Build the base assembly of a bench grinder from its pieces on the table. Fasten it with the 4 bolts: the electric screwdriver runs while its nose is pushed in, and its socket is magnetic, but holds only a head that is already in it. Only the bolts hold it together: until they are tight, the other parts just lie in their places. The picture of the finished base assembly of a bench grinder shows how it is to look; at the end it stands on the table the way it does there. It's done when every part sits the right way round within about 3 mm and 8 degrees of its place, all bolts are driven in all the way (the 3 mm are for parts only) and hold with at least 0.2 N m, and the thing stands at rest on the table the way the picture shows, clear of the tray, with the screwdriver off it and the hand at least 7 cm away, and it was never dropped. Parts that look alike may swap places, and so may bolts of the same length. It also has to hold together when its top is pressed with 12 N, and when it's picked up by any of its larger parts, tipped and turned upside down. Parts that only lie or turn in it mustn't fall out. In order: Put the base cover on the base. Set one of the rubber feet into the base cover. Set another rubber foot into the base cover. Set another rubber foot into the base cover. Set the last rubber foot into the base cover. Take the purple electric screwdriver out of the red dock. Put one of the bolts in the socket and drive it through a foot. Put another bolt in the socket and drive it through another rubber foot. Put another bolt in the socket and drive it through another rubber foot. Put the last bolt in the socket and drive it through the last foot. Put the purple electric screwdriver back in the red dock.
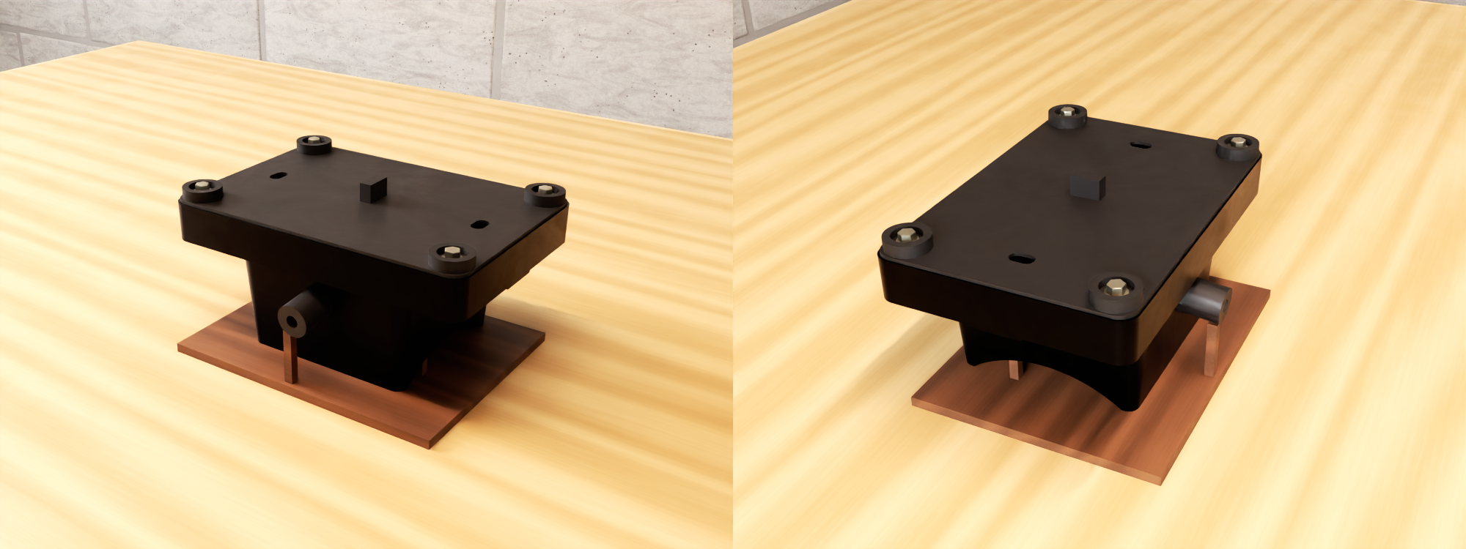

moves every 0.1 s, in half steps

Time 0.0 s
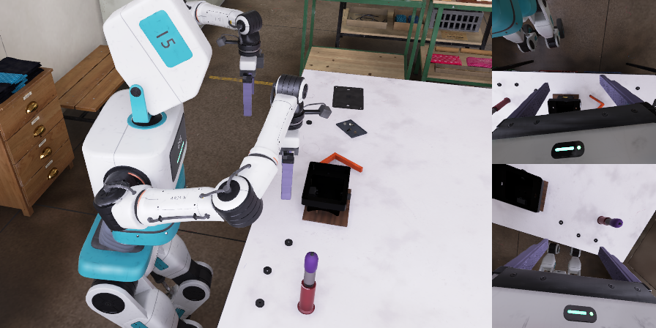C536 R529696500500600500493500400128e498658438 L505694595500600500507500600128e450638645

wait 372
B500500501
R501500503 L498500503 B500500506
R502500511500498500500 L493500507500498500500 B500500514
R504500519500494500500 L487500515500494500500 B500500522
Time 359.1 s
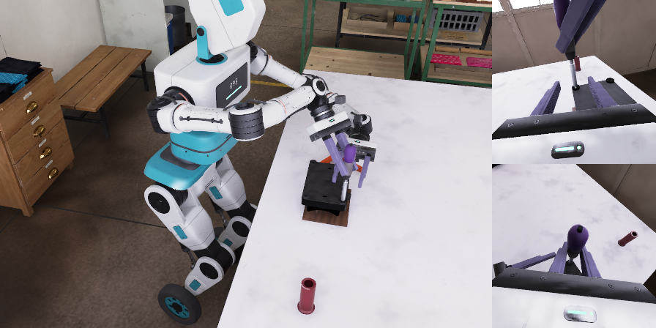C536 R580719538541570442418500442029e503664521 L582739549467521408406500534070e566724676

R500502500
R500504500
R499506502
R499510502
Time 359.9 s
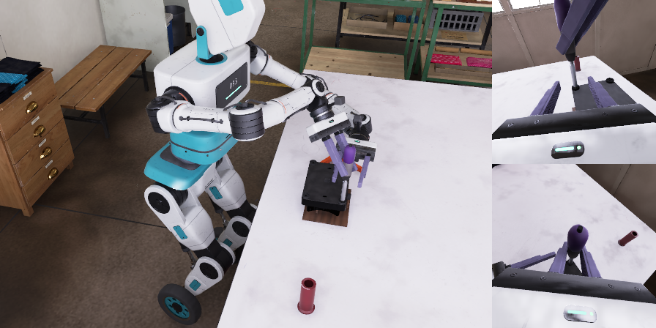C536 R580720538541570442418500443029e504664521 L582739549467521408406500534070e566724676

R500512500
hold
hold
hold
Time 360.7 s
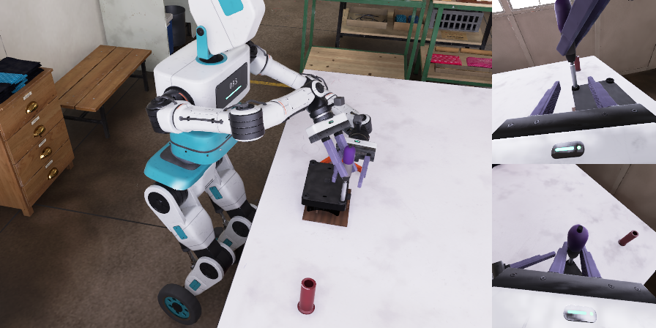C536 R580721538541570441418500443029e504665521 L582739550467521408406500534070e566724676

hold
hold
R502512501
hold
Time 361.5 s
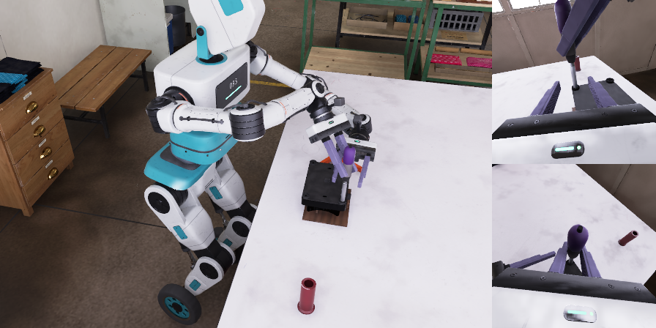C536 R580721538541570441418500443029e504665521 L582739549467521408406500534070e566724676

hold
R500512500
hold
hold
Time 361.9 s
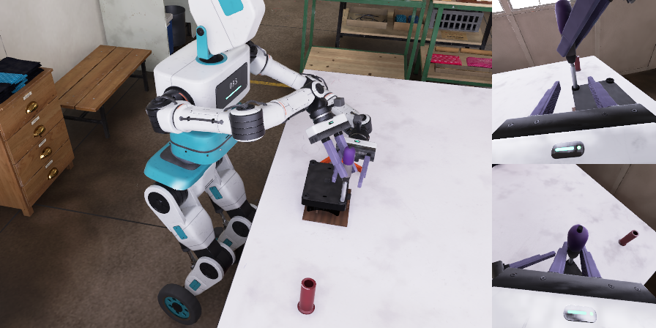C536 R580722538541570441418500443029e504665521 L582739550467521408406500534070e566724676

hold
hold
hold
hold
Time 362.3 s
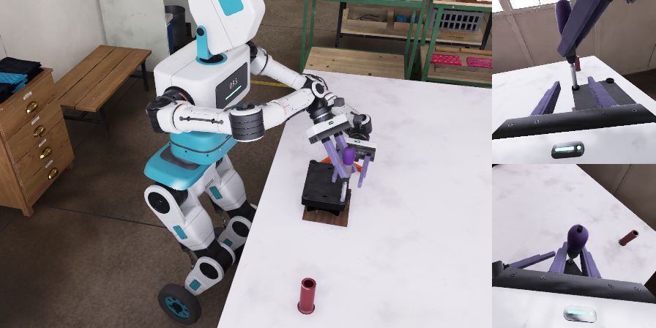C536 R580722538541570441418500443029e504665521 L582739550467521408406500534070e566724676

R500510500
hold
R500512500
hold
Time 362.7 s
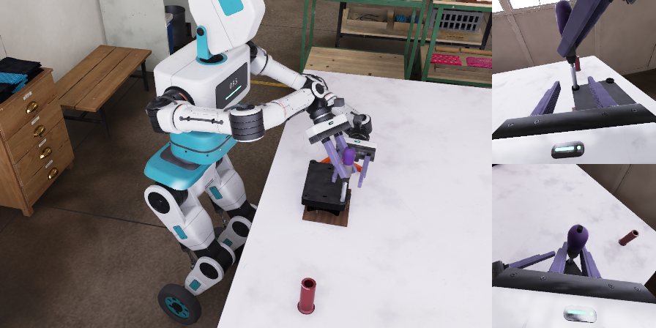C536 R580722538541570441418500443029e504665521 L582739550467521408406500534070e566724676

hold
hold
R500510500
hold
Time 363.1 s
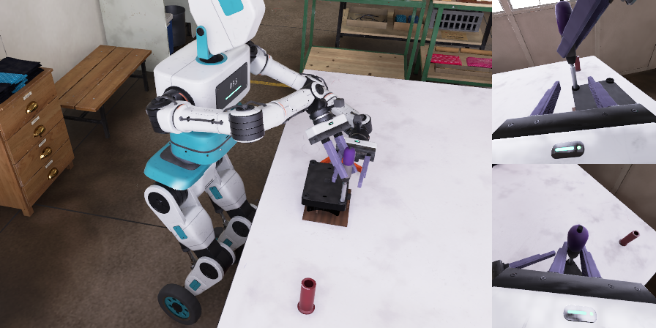C536 R580722538541570442418500442029e504665520 L582739549467521408406500534070e566724676

hold
hold
hold
Re498476511
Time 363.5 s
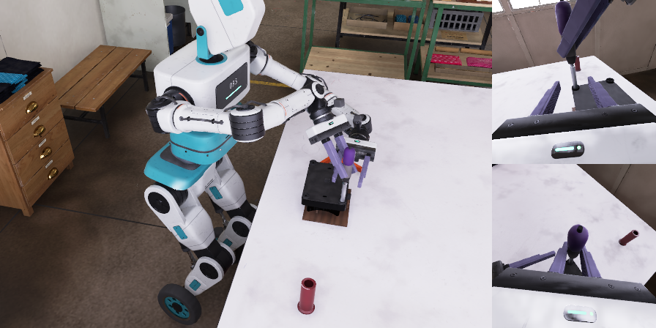C536 R580722538541570441418500443029e504665521 L582739549467521408406500534070e566724676

hold
hold
hold
hold
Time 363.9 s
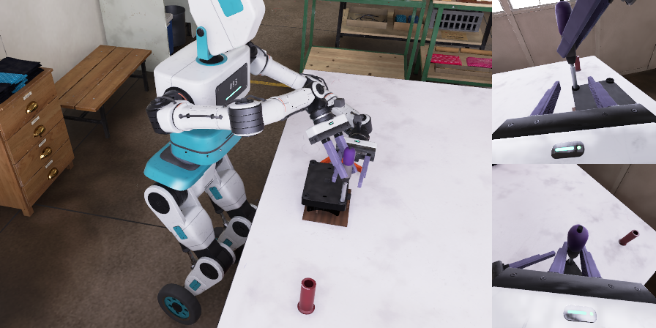C536 R580722538541570441418500443029e503662522 L582739550467521408406500534070e566724676

hold
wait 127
R500498500 L504500505502500504500
R500480500 L509500516509498508500
R500466500 L517504536519496518500
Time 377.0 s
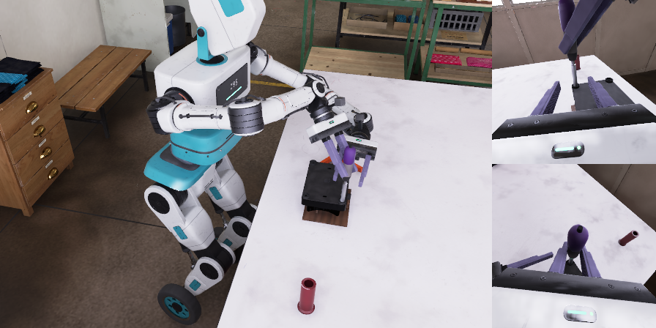C536 R580720538541571442418500442029e503661522 L583739552466524409406494533070e567723678

R499450502 L524504557528492526488
R499462502 L531506572536488532500
L532512580541486536480
L532514588543484537500
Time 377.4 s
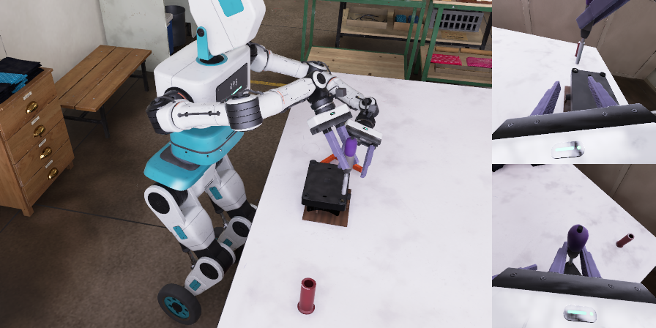C536 R580714538541571442418500442029e502657522 L589741568467540414409463518064e570714687

L533514590543482537472
L530516591544478535500
L530516591544476535493e500450539
L528516594542474534500
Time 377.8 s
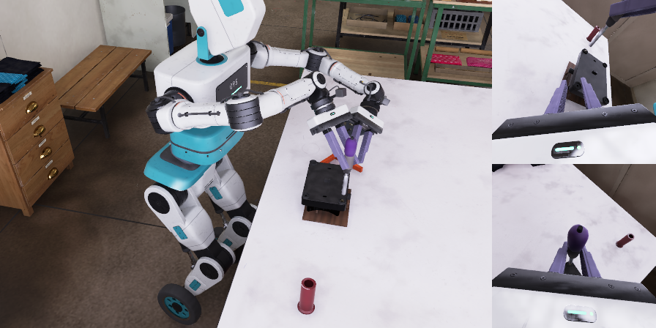C536 R580714538541571442418500442029e502658522 L596744588468557425422439486035e570703696

L528516597542472531493
L525518597541470528500
L523516598541468528493
L520516598541466528500
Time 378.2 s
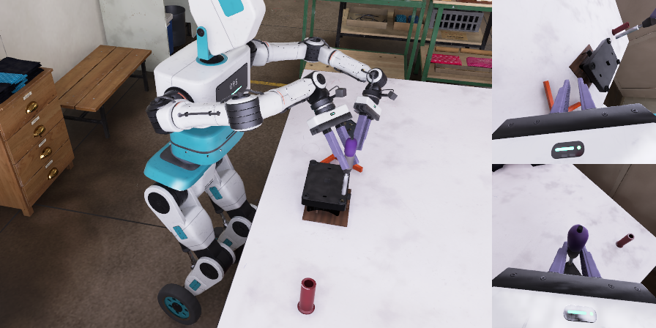C536 R580714538541571442418500442029e502658522 L601748610470572437445433450021e568696704

L519516600541464526493
L517516602541462526500
L515514602539462524500
L515514602539460522500
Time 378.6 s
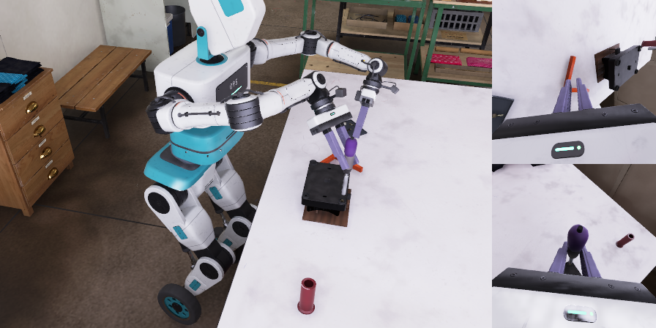C536 R580714538541571442418500442029e502658522 L605751633472583452476445420014e565692711

L513516601539460522500
L510516599538458519500
L506518597538456519500
L504520597538456516500
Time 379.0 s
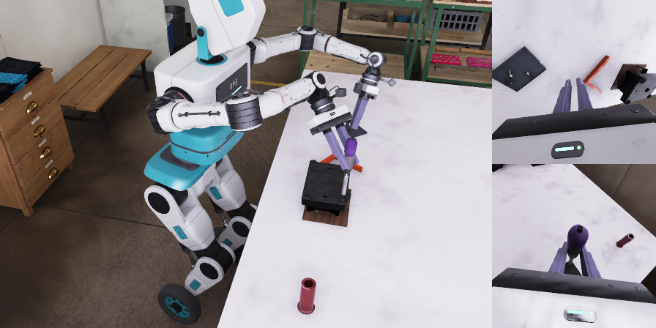C536 R580714538541571442418500442029e502658522 L607755654472590467513470406014e562689716

L501526598538458516500e489488516
L498536591534460514500
L498546581529462510500
L495550560523472506500
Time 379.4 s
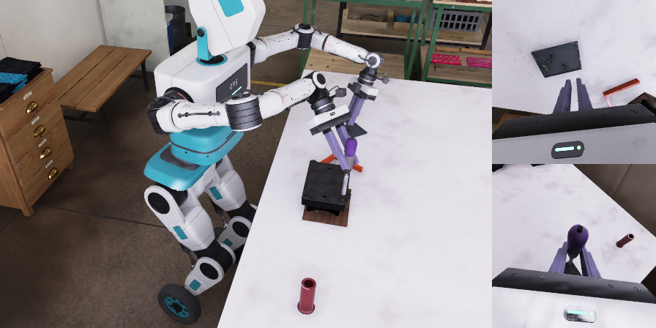C536 R580714538541571442418500442029e502658522 L606763673471594481542494410014e560689719

L498548535514484505500
R498498499 L499536516508494503500
L499522504
hold
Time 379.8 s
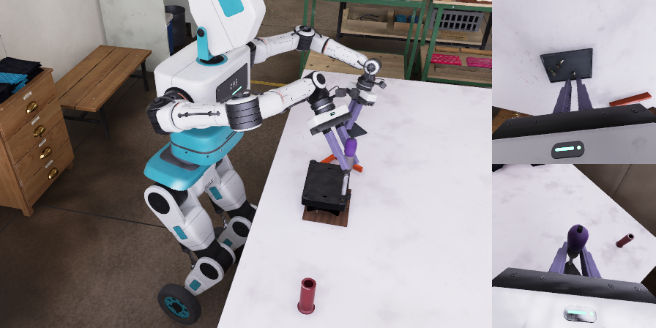C536 R580714538541571442418500442029e502658522 L606770676470594484547500412014e560690719

L500502500
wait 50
L500502500
L501506498500498500500
L501512498500496500500
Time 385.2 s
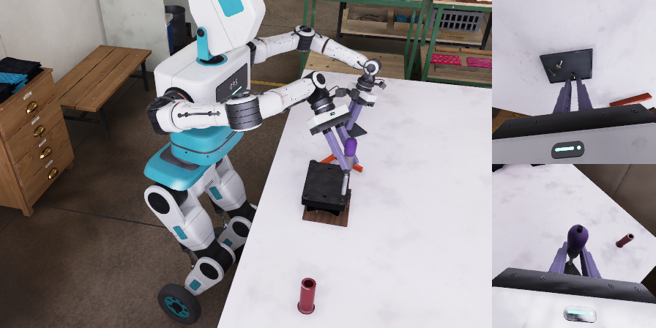C536 R580714538541571442418500442029e502658522 L606771676471594484547499412014e560691719

L501516498500496500500
L501516498500496500486
hold
L500502500
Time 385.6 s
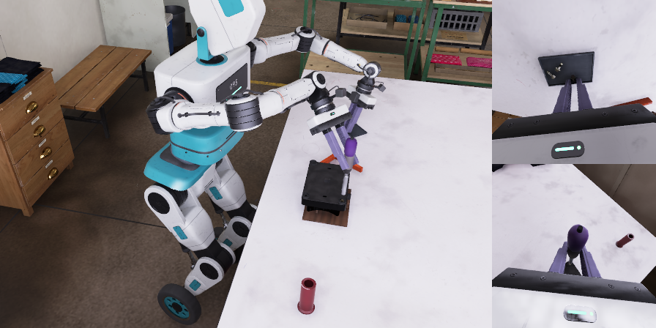C536 R580714538541571442418500442029e502658522 L607774676471594483549500413008e560691718

hold
hold
hold
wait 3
Le496514502
